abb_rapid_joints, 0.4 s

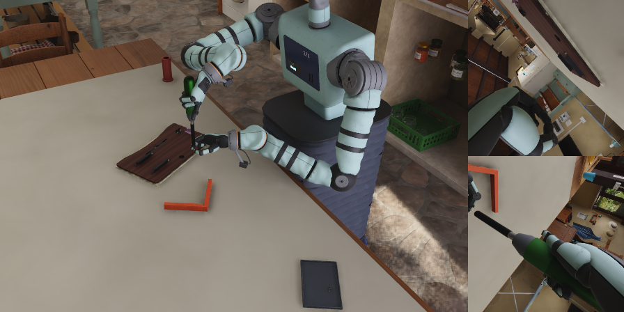R joints 83 22 -51 106 62 -128 36, 555 5 296, 68 -56 -47, 55 81 -18, 0, tips 57 79 66, 17 28 69, 4 21 56. L joints 21 17 -39 114 -21 -38 -28, 526 30 127, 98 18 -7, -19 98 -5, 0, tips 14 -33 91, 16 -44 92, 6 -36 59. Torso joints 207. Base. Camera 1012 1149 1003, -40 -70 -59, -87 49 0
T_ROB_R: MoveAbsJ [82.7,22.0,-51.1,106.2,61.8,-128.0,35.6], vmax, fine, tool0;
T_ROB_R: g_MoveTo 0.0;
T_ROB_R: Set_thumb [56.9,79.3,66.0];
T_ROB_R: Set_index [17.3,28.3,69.4];
T_ROB_R: Set_middle [4.2,21.2,56.5];
T_ROB_L: MoveAbsJ [21.5,17.3,-39.0,113.9,-21.1,-38.2,-27.7], vmax, fine, tool0;
T_ROB_L: g_MoveTo 0.0;
T_ROB_L: Set_thumb [14.3,-33.4,90.7];
T_ROB_L: Set_index [15.8,-43.8,92.0];
T_ROB_L: Set_middle [5.7,-36.2,59.4];
Set_torso [207.0];
Set_base [0.0,0.0,0.0];

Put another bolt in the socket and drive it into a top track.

T_ROB_R: MoveAbsJ [82.0,23.0,-52.2,106.6,59.4,-122.8,32.5], vmax, fine, tool0;
T_ROB_R: Set_thumb [54.1,79.5,68.0];
T_ROB_R: Set_index [17.3,26.9,63.3];
T_ROB_R: Set_middle [4.5,24.9,50.4];
T_ROB_L: Set_thumb [14.5,-34.4,89.9];
T_ROB_L: Set_index [15.9,-42.6,91.5];
T_ROB_L: Set_middle [5.7,-36.2,59.6];
Set_base [0.2,0.1,0.0];
